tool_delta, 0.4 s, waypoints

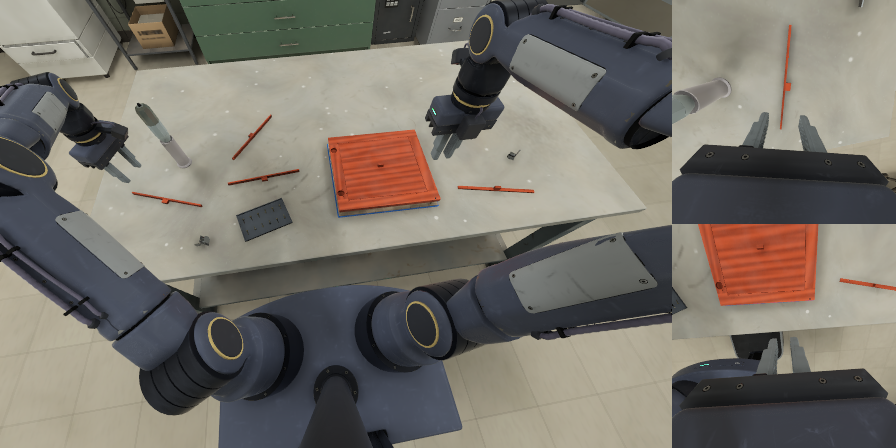R 223 407 378, -1 100 0, 99 0 16, 18. L -558 549 442, 0 100 -1, -20 -1 -98, 43. Base. Camera 689, 0 89 46, 100 0 0

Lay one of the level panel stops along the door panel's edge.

L582499610500500500478 B500500500
